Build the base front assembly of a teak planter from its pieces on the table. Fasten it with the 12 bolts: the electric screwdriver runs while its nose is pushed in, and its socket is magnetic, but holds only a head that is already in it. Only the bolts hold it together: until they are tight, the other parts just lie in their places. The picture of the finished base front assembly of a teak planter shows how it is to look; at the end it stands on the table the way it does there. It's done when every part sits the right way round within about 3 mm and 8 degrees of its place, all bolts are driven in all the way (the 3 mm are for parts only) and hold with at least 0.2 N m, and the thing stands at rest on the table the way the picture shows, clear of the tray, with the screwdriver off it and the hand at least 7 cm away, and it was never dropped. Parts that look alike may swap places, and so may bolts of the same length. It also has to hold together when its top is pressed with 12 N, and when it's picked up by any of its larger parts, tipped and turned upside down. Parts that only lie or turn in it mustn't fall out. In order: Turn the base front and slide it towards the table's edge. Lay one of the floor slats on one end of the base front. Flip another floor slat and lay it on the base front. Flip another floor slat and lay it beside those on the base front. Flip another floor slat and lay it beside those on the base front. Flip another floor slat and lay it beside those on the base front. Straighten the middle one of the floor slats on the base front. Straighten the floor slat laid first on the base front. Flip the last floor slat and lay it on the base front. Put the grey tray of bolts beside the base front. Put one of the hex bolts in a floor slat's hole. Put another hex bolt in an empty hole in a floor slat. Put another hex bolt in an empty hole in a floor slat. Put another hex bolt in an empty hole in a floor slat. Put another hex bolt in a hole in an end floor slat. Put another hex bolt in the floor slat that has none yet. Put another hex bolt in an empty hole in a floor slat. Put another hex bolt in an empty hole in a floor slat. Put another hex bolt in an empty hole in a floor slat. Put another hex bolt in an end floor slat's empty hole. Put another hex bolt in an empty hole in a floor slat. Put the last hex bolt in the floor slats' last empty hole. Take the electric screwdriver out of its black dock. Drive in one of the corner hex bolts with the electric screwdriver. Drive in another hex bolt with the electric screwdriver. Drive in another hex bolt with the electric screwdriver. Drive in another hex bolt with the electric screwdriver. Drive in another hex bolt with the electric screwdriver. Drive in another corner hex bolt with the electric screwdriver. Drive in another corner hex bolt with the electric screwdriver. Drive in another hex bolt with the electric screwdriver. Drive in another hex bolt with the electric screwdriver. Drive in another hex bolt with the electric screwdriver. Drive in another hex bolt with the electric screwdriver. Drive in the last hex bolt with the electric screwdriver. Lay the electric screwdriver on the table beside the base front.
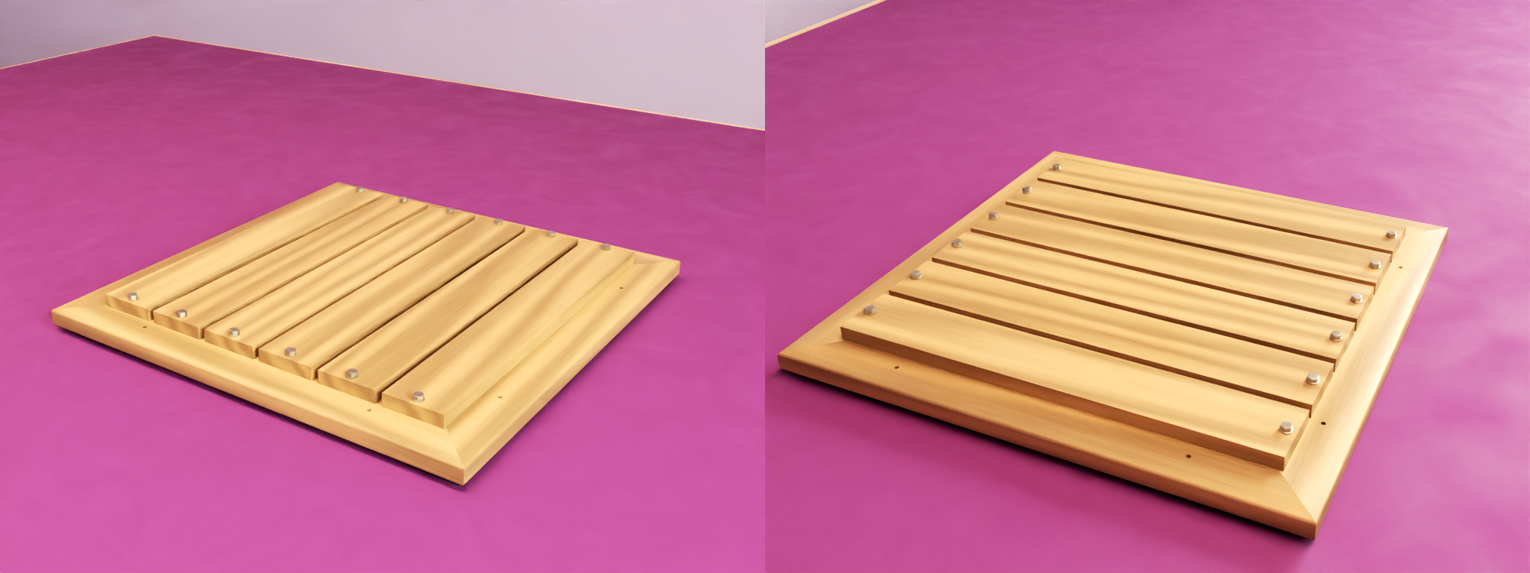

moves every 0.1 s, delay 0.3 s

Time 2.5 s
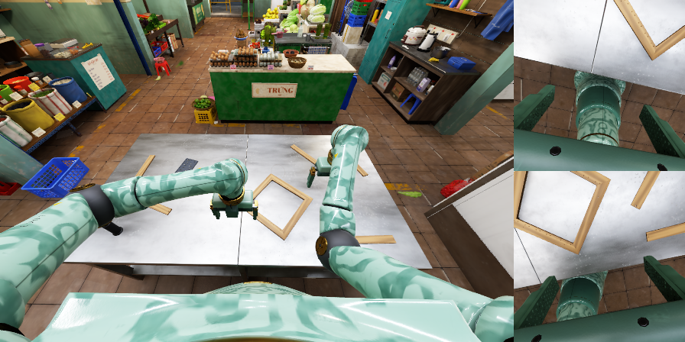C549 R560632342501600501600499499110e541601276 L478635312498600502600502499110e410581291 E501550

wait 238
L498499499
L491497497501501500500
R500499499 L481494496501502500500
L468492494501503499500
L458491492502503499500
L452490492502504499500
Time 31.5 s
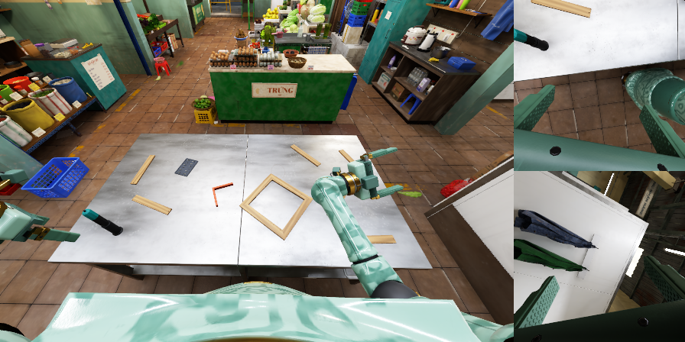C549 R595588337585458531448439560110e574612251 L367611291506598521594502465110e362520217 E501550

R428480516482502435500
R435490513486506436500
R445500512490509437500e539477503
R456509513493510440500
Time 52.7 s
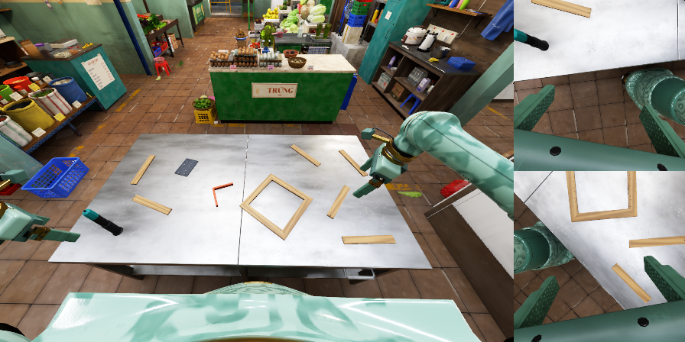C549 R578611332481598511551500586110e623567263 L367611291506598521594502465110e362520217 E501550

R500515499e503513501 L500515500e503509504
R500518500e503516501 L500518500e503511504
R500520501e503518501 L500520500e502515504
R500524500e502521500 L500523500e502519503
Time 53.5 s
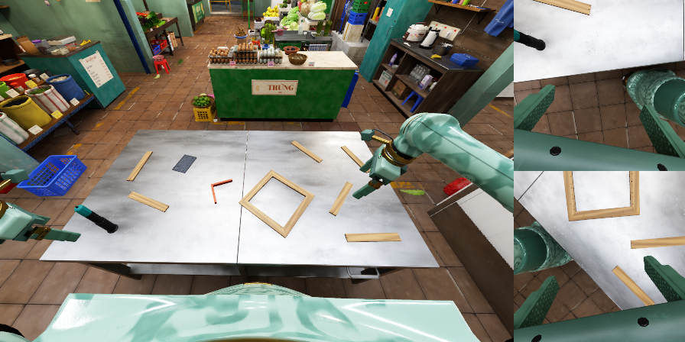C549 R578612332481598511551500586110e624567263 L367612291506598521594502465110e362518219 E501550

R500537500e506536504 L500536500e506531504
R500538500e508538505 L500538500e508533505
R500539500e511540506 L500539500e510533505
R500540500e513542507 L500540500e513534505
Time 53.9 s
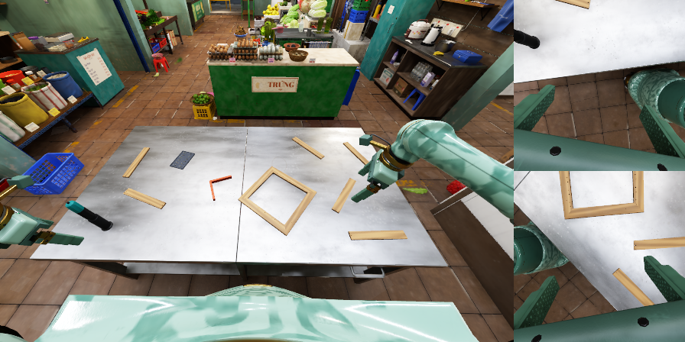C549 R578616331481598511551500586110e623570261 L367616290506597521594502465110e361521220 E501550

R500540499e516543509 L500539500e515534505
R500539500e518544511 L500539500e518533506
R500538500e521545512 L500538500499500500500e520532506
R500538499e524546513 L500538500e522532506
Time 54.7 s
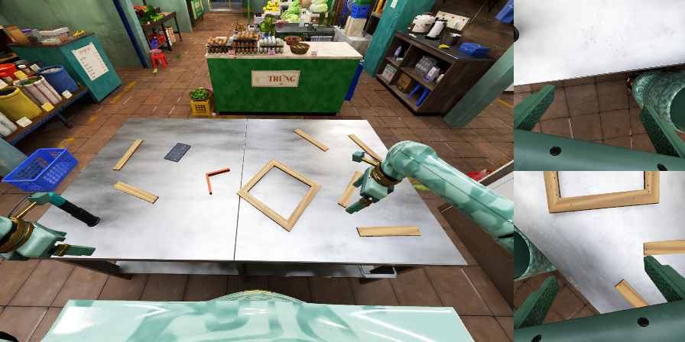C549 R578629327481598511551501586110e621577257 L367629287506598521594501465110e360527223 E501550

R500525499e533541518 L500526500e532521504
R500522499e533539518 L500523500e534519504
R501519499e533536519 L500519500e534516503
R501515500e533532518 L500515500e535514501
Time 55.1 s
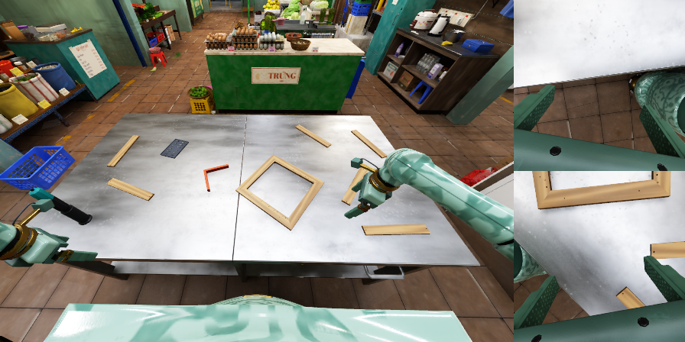C549 R578632325481598511551501586110e622577255 L367632284506598521594501465110e360527223 E501550

R500511499e531527517 L500512499500500500500e535511500
R500507499e529522516 L501508500e534508500
R500503499e526518515 L501504500e532505500
Re523513513 L500501500500500500500e530503499
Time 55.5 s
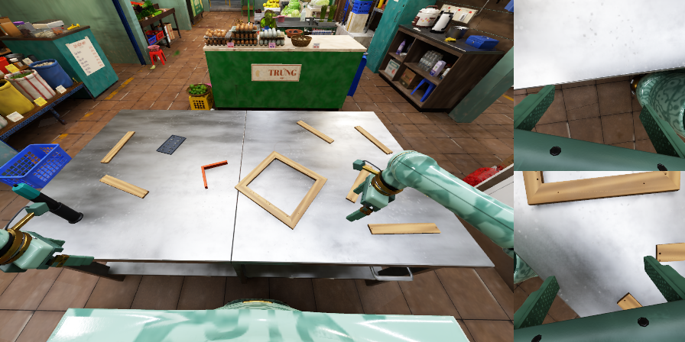C549 R578630322481598511551500586110e624574253 L367630281506598521594501465110e361522222 E501550

Re520510511 Le527503498
Re518508511 Le525503498
Re518509511 Le525504498
Re518509511 Le526504498
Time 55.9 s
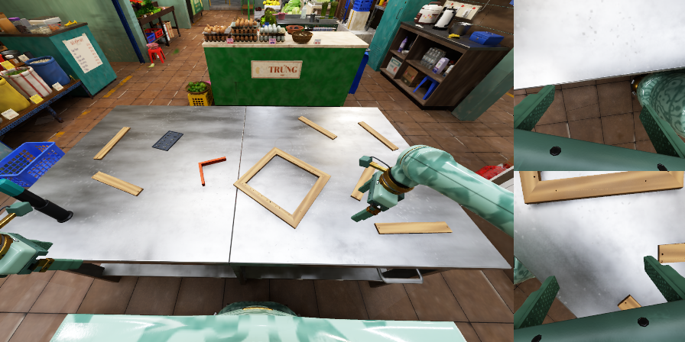C549 R578623319481598511551500586110e626568251 L367623278506598521594502465110e362515219 E501550

Re518509511 Le526504498
hold
hold
hold
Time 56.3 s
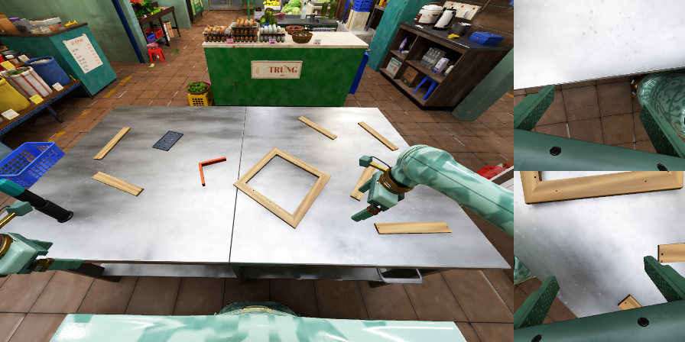C549 R578624320481598511551500586110e626569252 L367624279506598521594502465110e362515220 E501550

hold
hold
hold
hold
hold
L500500500
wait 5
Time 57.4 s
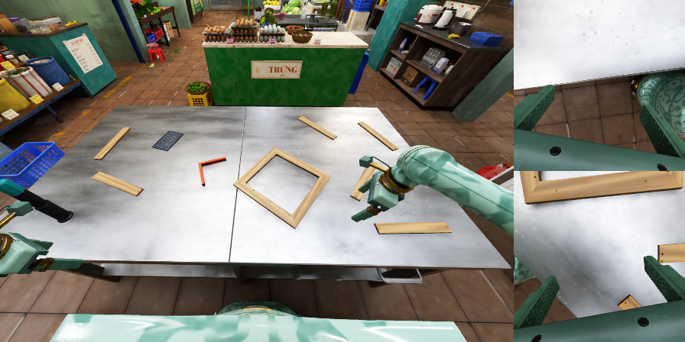C549 R578624320481598511551500586110e626569251 L367624279506598521594502465110e362515220 E501550

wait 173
L504500503500501500500
L509500507500503500500
L518500514500507500500
L526500523500511500500
L532500528499513501500
L535501530499514501500
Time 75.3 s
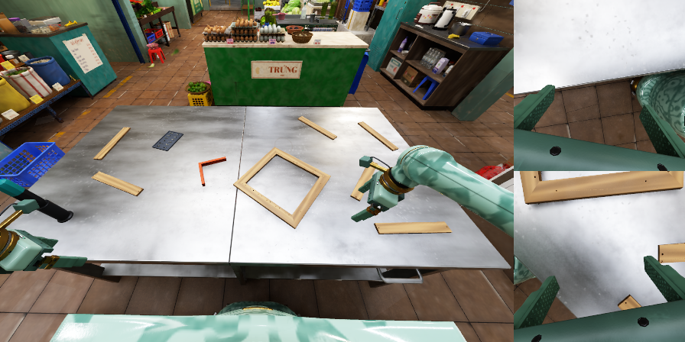C549 R578624320481598511551500586110e626569252 L371624282507598521592502460110e361517221 E501550

L536500529500514500500
L537499529500515500500
L538499531500515500500
L540500534501515499500
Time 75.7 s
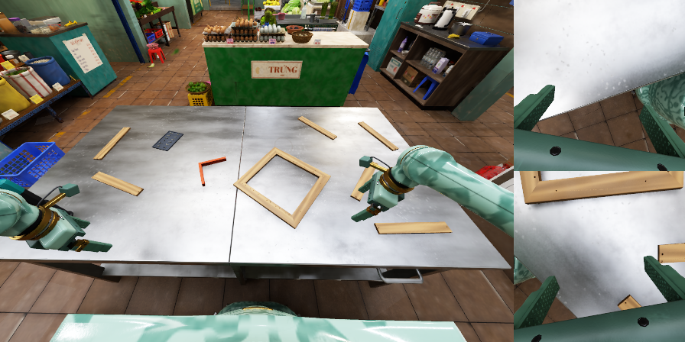C549 R578624320481598511551500586110e626569251 L385625295511598518582502443110e359529229 E501550

L540500534501515499500
L537500531500515500500
L534499527500514500500
L531498523501513500500e514526529
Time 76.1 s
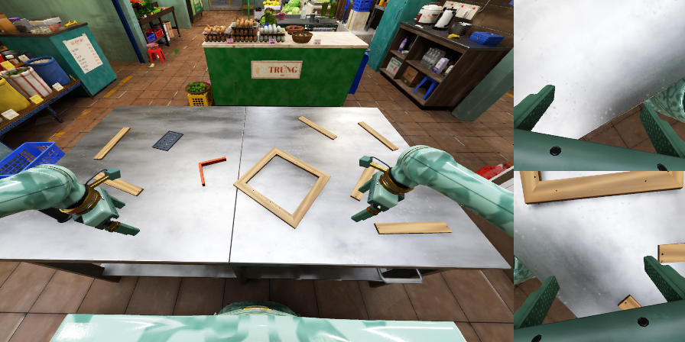C549 R578624320481598511551500586110e626569251 L402625309515598515567501426110e360550240 E501550

L524498517501510500500
L515499512501507500500
L507499505
hold
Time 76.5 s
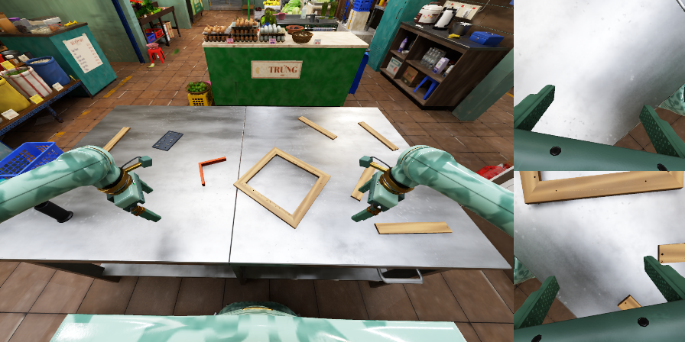C549 R578624319481598511551500586110e626568251 L415624319518598512552501415110e366562252 E501550

L500500500
L500500500
hold
hold
hold
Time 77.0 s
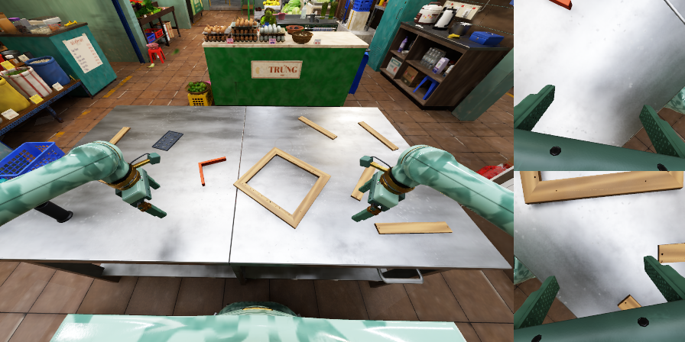C549 R578624319481598511551500586110e626568251 L417624321518598512550502413110e367564254 E501550

R500499500
R500498500 L500499500
Re503504501 Le497505501
Re505508502 Le496509501
Re506510503 L500499499e495511502
Re505508503 Le495509502
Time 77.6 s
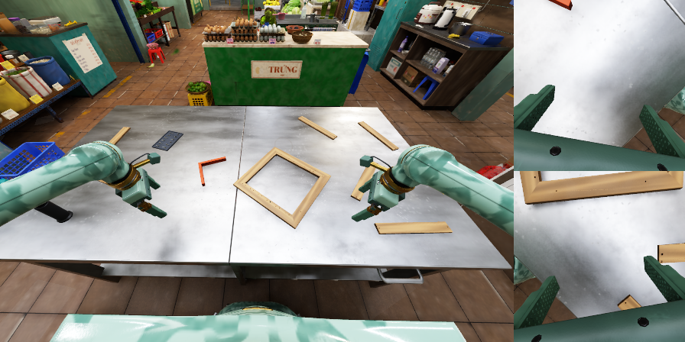C549 R578623319481598511551500586110e626569252 L417623321518598513550502413110e366564254 E501550

Le496509502
R500500499 L500500500
Re503507502 Le498507502
R500501500 L500501500
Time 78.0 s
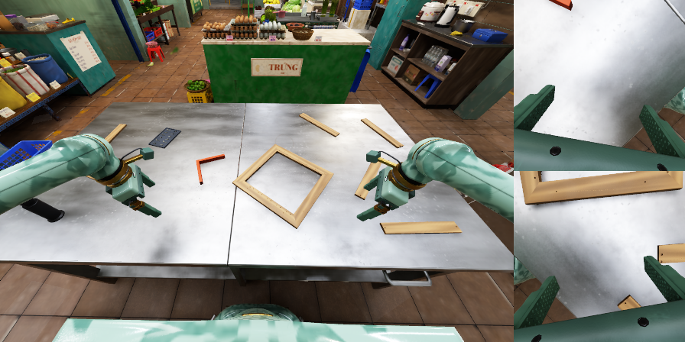C549 R578615316481598511551500586110e628564250 L417615317518598513550502413110e365560251 E501550

R500501500500500500500
hold
hold
L500500499
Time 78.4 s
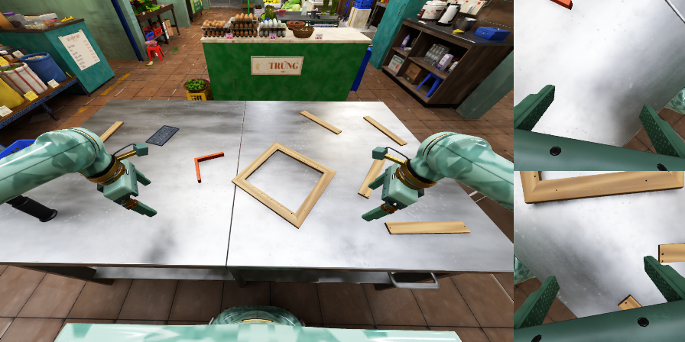C549 R578610314481598511551500586110e629561248 L417610315518598513550502413110e364557250 E501550

hold
hold
hold
hold
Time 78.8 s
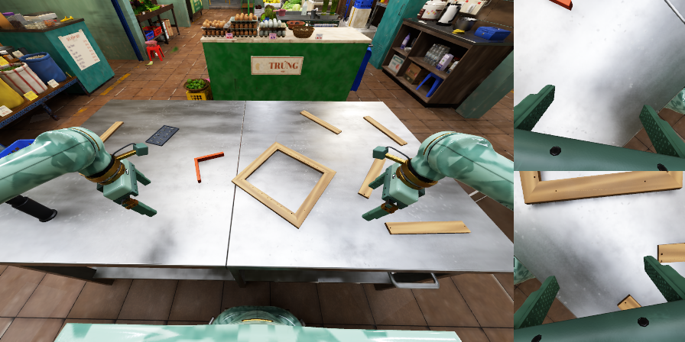C549 R578611314481598511551500586110e629562248 L417611316518598512550502413110e364557250 E501550

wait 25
R500500499500500500460
R496500500
R489501502500501499500
R478502505499501498500
R468502507498502498500
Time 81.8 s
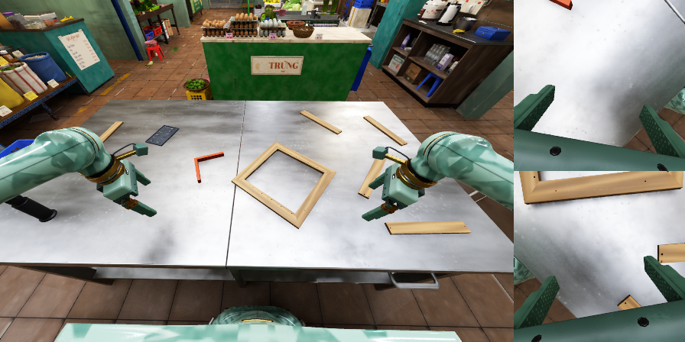C549 R577611314481598511551500586081e629562249 L417611316518598512550502413110e364557250 E501550

R459502509498502498500
R454503509498502497500
R452504509498502497500
R454504509498503497500
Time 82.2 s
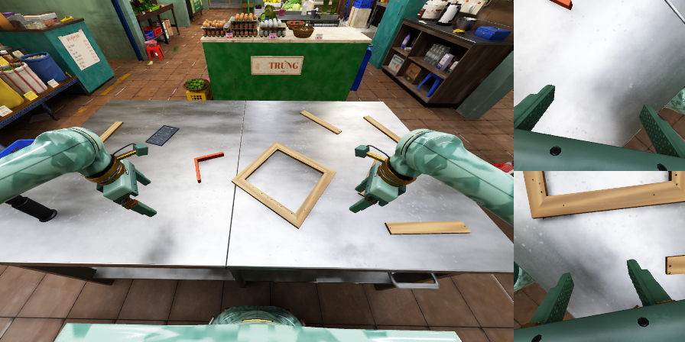C549 R565612317484598510553500585070e622569259 L417611316518598512550502413110e364557250 E501550

R455504510498503497500e466511537
R456503511498502497500
R456503511498502498500
R455503511499502498500
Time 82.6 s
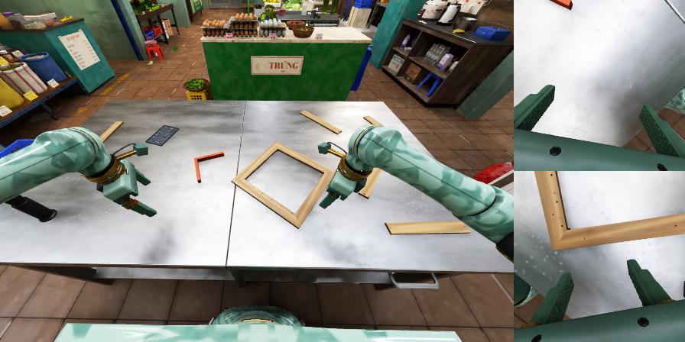C549 R545613321490599507556500583070e608573276 L417610315518598512550502413110e364557250 E501550

R455504509499502497500
R455504509498502497500e456501524
R455503510498503498500
R453503510499503498500
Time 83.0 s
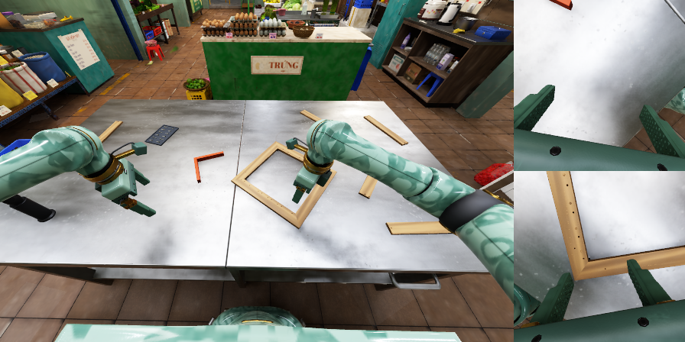C549 R529615325493600505559500581070e596574285 L417610315518598512550502413110e364557250 E501550

R458505509499502498500
R468509506499501498500
R482511503500501499500e478508500
R493512500
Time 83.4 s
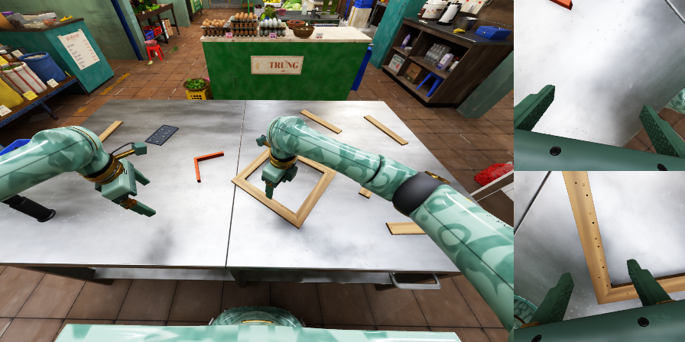C549 R507616329499600501562500579070e572572296 L417610315518598512550502413110e364557250 E501550

R499509499
hold
hold
hold
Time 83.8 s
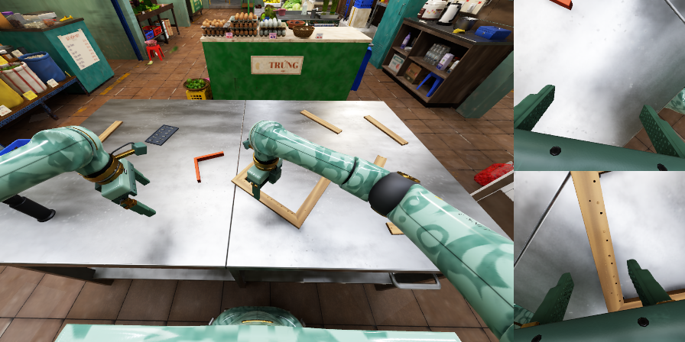C549 R502621330500600501563499578070e565575295 L417610315518598512550502413110e364557250 E501550

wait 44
R501501500
R501505501
R502511502
R502520503
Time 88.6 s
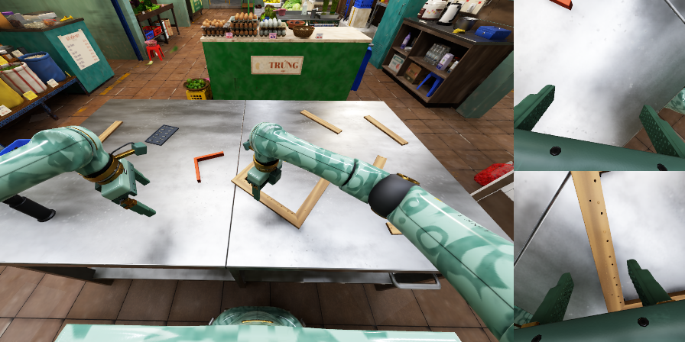C549 R502621330499600501562499578070e566576295 L417610315518598512550502413110e364557250 E501550

R502526504
R500526503500501500500
R500523502
R501519501
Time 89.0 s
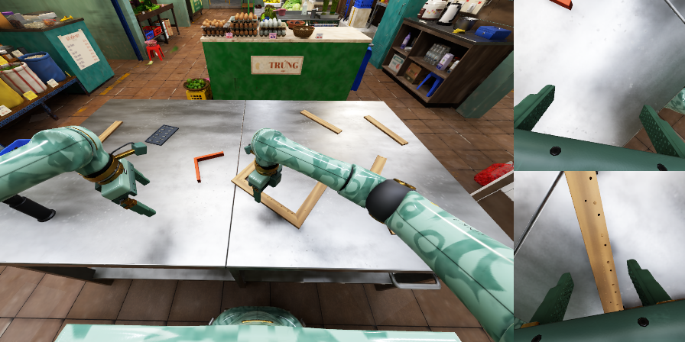C549 R503629331500600501562500578070e565580293 L417610315518598512550502413110e364557250 E501550

R501513500
R501508499
R500505499
R500502500
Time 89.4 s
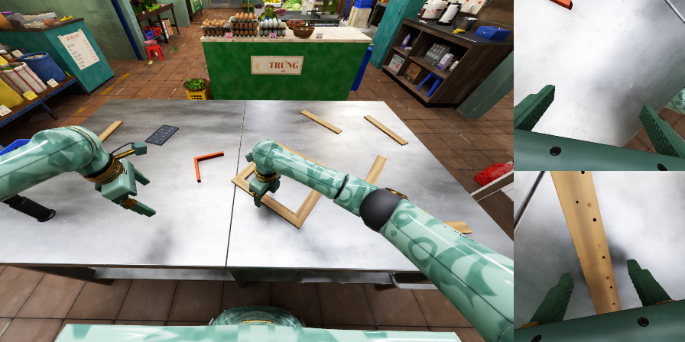C549 R503637332500600501563500578070e563583291 L417610315518598512550502413110e364557250 E501550

hold
hold
R500499500500500500460
R500499500500500500460
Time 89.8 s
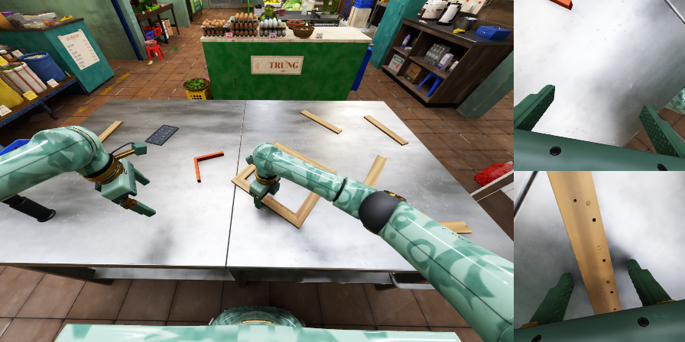C549 R503639332500600501563500577070e563584290 L417610315518598512550502413110e364557250 E501550

R500499500500500500460
R501500500500500500490
R501500499500500500490
R500500499500500500490
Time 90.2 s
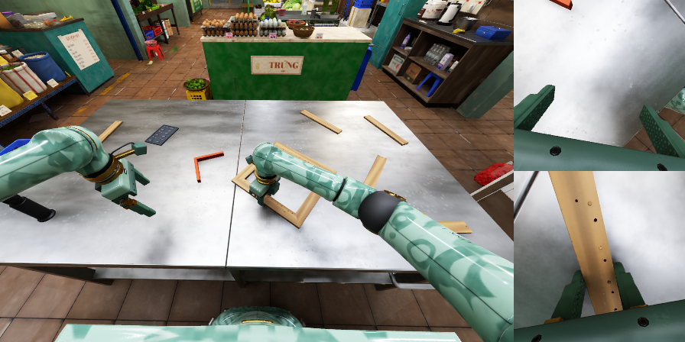C549 R503639332500600501563500577037e563584290 L417610315518598512550502413110e364557250 E501550

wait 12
R499500499500502500500
R497500497500504500500
R493500495500508500500
R491500494500512500500
R489499494500514500500
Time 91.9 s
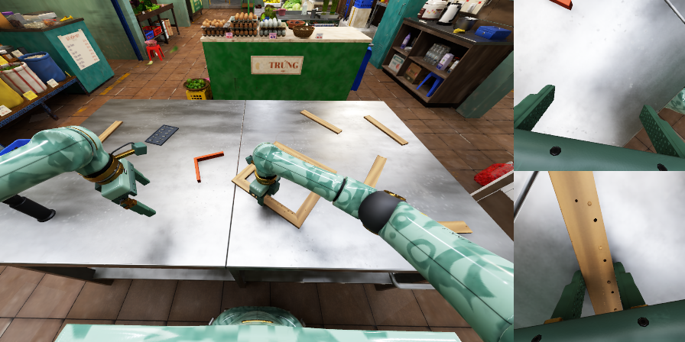C549 R503639332500600501564500577037e562584290 L417610315518598512550502413110e364557250 E501550

R489499494500515500500
R489499495500516500500
R490500496500516500500
R491500496500516500500
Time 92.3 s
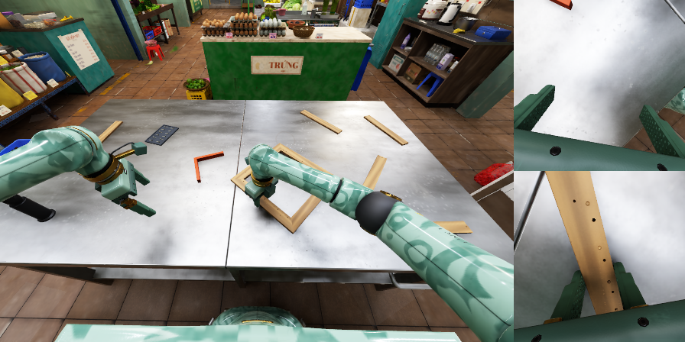C549 R499639329500600501575499566037e560584290 L417610315518598512550502413110e364557250 E501550

R491500496500516500500
R492500497500516501500
R493500497500516500500
R494500497500515500500
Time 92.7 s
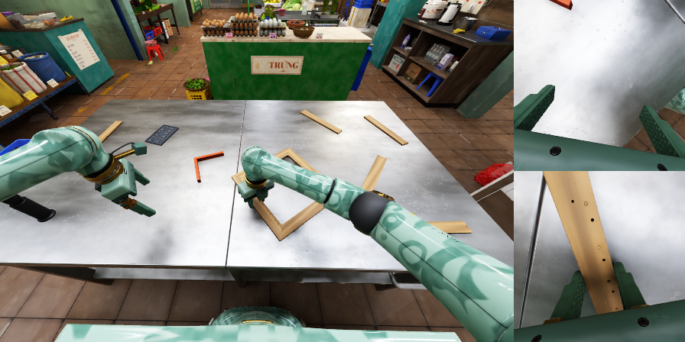C549 R495639327500600501587499549038e556584290 L417610315518598512550502413110e364557250 E501550

R494500497500516500500
R495500498500516500500
R496500498500516500500
R497500498500517500500
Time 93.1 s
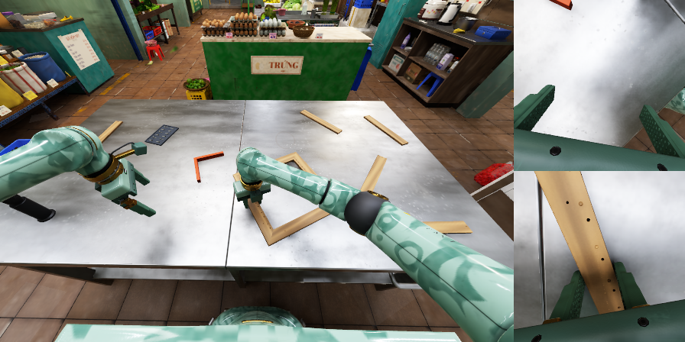C549 R493639326501600501595499530039e554584290 L417610315518598512550502413110e364557250 E501550

R498500498500516500500
R499500498500513500500
R499500498500508500500
R499499499499505500500
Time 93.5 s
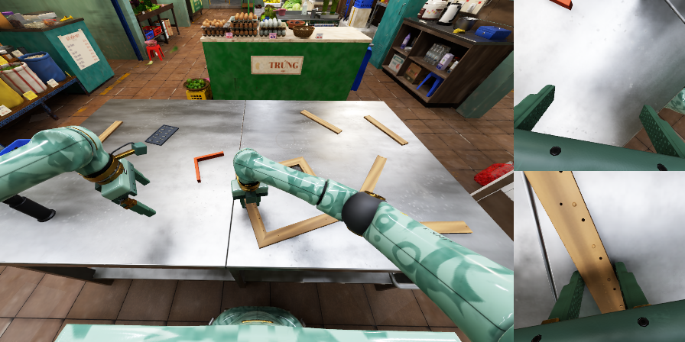C549 R491639325501600501600499509041e553584290 L417610315518598512550502413110e364557250 E501550

hold
R500499500500502500500
hold
hold
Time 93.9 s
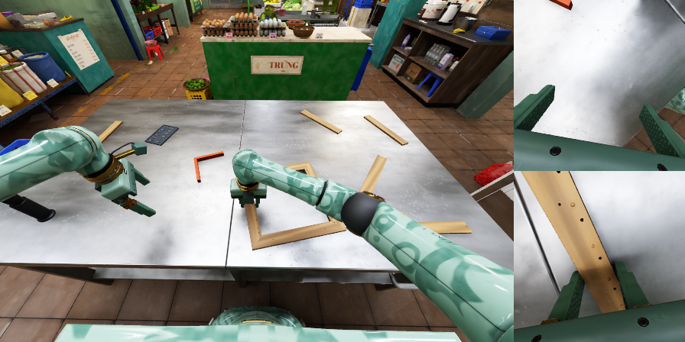C549 R491639325501600501600499500041e553584290 L417610315518598512550502413110e364557250 E501550

hold
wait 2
R500500499500501500521
hold
hold
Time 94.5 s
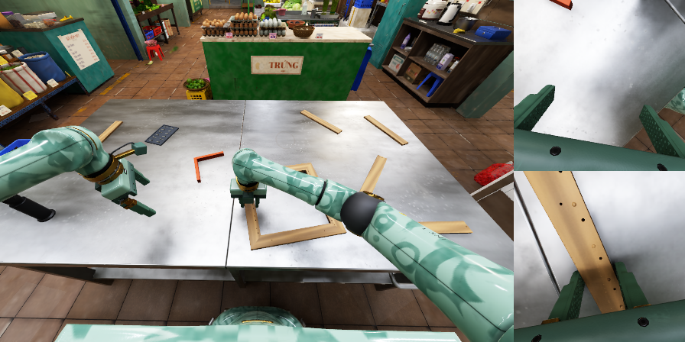C549 R491639325501600501600499500041e553584290 L417610315518598512550502413110e364557250 E501550

hold
R501495500
R501487499
R503478499
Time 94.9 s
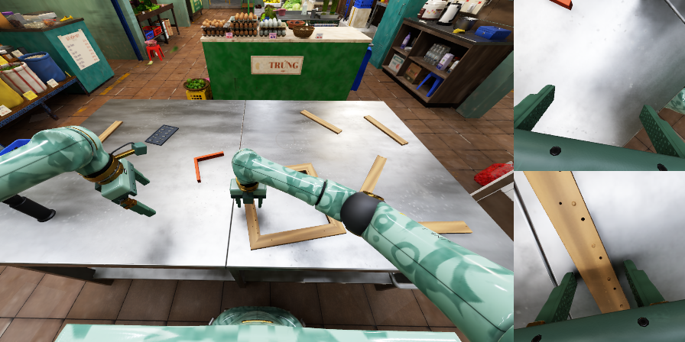C549 R491639325501600501600499499062e553584290 L417610315518598512550502413110e364557250 E501550

R508469500500498500500e511491506
R517468498501494501500
R528475495501490502500
R538483493501486502500
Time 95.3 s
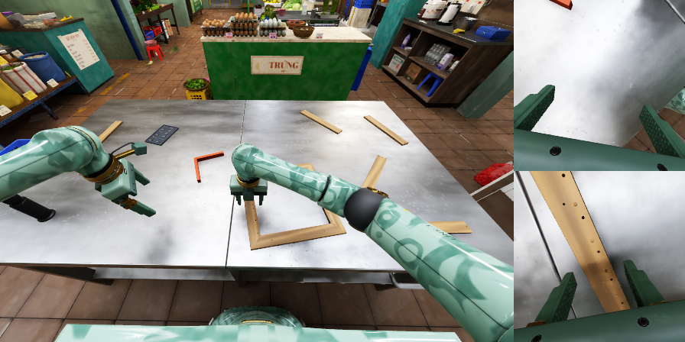C549 R492631325501600501600499500062e556582292 L417610315518598512550502413110e364557250 E501550

R544487491501484502500
R548489491502483502500
R552490491502483502500e550501481
R553491492502483502500
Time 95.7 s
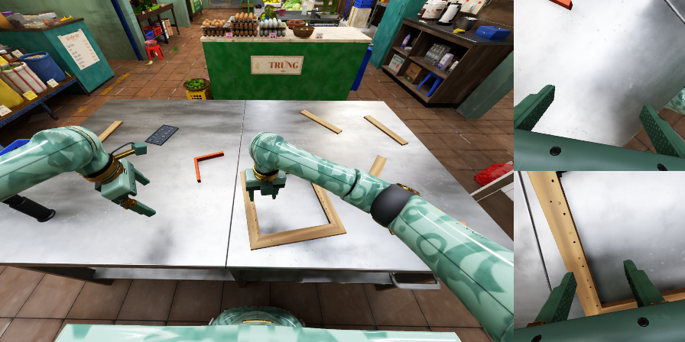C549 R506622323497600504598503518062e572580291 L417610315518598512550502413110e364557250 E501550

R554492493502483501500
R553492493502483501500e544497472
R552492492503483501500
R550493491503483501500
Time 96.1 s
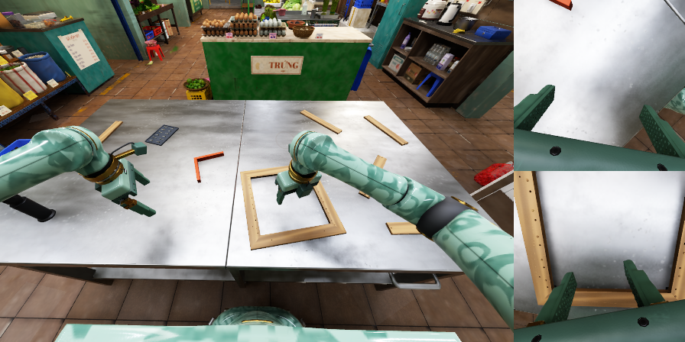C549 R525619320492600506592505539062e588580285 L417610315518597513550502413110e364557250 E501550

R549493492503483501500
R550492492503483502500e534491464
R549490492504483502500
R549489492504484501500
